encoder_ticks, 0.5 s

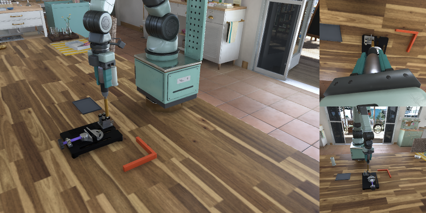R joints -6 21 12 129 -9 31 8, 345 70 223, 0 0 -100, -28 96 0, 35. Camera 705 935 613, -51 -71 -47, -81 58 1
1980,2291,2182,3515,1951,2398,2142,35

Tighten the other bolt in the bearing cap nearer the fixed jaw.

1979,2297,2180,3518,1949,2387,2144,0
